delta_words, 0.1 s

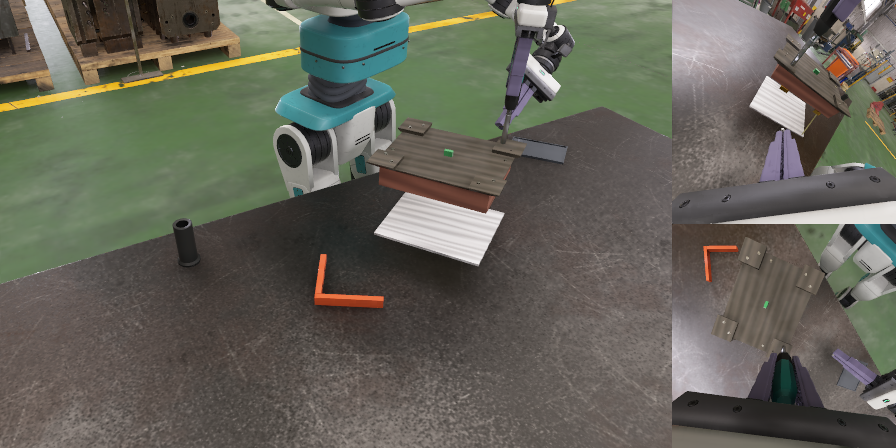R 355 479 1119, -4 100 0, 22 1 98, 27. L 401 647 1290, -57 56 -60, -75 -65 11, 2. Base. Camera 802, 0 59 81, 100 0 0

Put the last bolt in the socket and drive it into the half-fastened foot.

R right 0 tipaway 0 close 27 L left 12 up 14 near 14 tipnear 12 cw 6 tipright 3 close 2 B500500500
